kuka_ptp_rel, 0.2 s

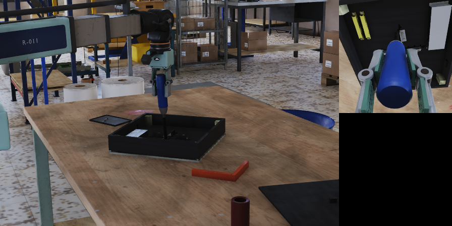R joints -22 91 105 105 0 -90 -20, 673 254 202, 1 2 -100, -67 74 1, 31. Torso joints 685. Base. Camera 16 -1396 583, 37 90 -25, 92 -39 -2

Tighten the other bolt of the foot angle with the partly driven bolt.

PTP_REL {A1 0.00, A2 -0.30, A3 0.3, A4 0.3, A5 0.00, A6 0.30, A7 -0.01}
GRIP(21.5)
